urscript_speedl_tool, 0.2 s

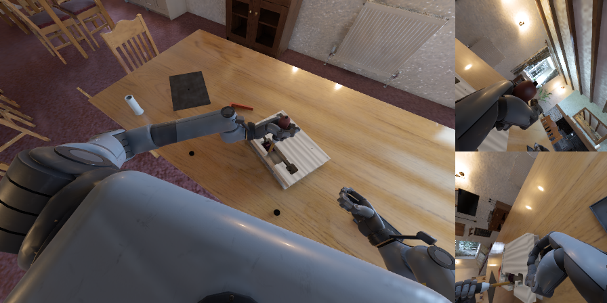R 378 527 123, -75 -1 66, 54 56 62, 0, tips 18 39 107, 24 50 109, 6 43 72, -13 41 64. L 219 417 269, 75 -5 -66, -66 4 -75, 0, tips 38 -59 105, 24 -37 70, 6 -36 69, -12 -33 63. Base. Head 21 62. Camera 647, 0 88 47, 100 0 0

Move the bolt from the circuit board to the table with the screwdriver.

speedl(in_tool([0.000, 0.000, 0.000, 0.00, 0.00, 0.00]), a=5) # right
rq_move(255) # right
set_thumb([0.000, 0.000, 0.000]) # right
set_index([0.000, 0.000, 0.000]) # right
set_middle([0.000, 0.000, 0.000]) # right
set_ring([0.000, 0.000, 0.000]) # right
speedl(in_tool([-0.004, 0.041, -0.004, -0.74, 0.00, -0.05]), a=5) # left
rq_move(255) # left
set_thumb([0.000, 0.000, 0.000]) # left
set_index([0.000, 0.000, -0.005]) # left
set_middle([0.000, 0.000, 0.000]) # left
set_ring([0.000, 0.000, 0.000]) # left
set_base([0.000, 0.000, 0.00])
set_head([0.00, 0.00])
